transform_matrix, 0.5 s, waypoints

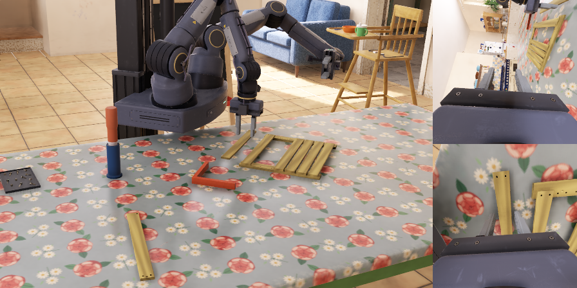R 297 -46 787, 0 0 -100, 100 -3 0, 42. L 521 226 981, 0 -100 0, -1 0 -100, 46. Base. Camera 802 -1833 1446, -30 88 -36, 94 33 2
right matrix: 0.031 1.000 -0.001 0.297 1.000 -0.031 0.001 -0.046 0.001 -0.001 -1.000 0.787; gripper: 0.042
left matrix: -1.000 -0.007 0.001 0.521 -0.001 0.004 -1.000 0.226 0.007 -1.000 -0.004 0.981; gripper: 0.046
base: 0.000 0.000 0.000

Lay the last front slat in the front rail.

right matrix: 0.030 1.000 0.000 0.297 1.000 -0.030 0.001 -0.046 0.001 0.000 -1.000 0.776
left matrix: -1.000 -0.006 0.000 0.521 0.000 0.003 -1.000 0.227 0.006 -1.000 -0.003 0.981
